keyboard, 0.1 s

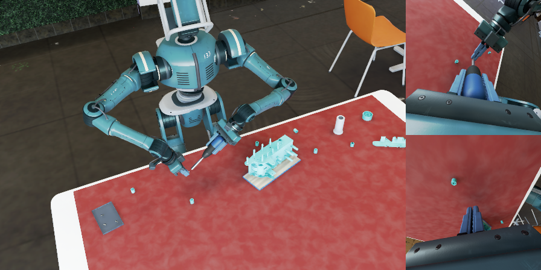R -168 1312 1202, 43 89 15, -36 1 93, 2. L -47 1214 1247, -72 64 -28, -56 -29 78, 35. Base. Camera 1454, -5 67 74, 100 7 0

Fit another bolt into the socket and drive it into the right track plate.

R> d2 r2 w1 x2 L> x35
